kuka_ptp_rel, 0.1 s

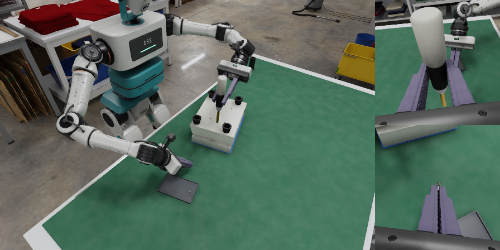R joints 51 51 -58 79 -76 62 -63, 553 -215 46, 19 65 -74, 96 -28 0, 2. L joints 85 30 -77 78 -53 52 -49, 573 -49 297, 10 -88 -46, -99 -12 0, 29. Torso joints 323. Base. Camera 916 -694 840, -45 58 -68, 79 61 0

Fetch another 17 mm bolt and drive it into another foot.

R: PTP_REL {A1 -3.57, A2 -2.15, A3 3.64, A4 -2.20, A5 5.54, A6 -2.53, A7 -6.31}
R: GRIP(0.2)
L: PTP_REL {A1 -0.82, A2 -4.37, A3 0.39, A4 -6.15, A5 0.40, A6 1.29, A7 -3.04}
L: GRIP(0.0)
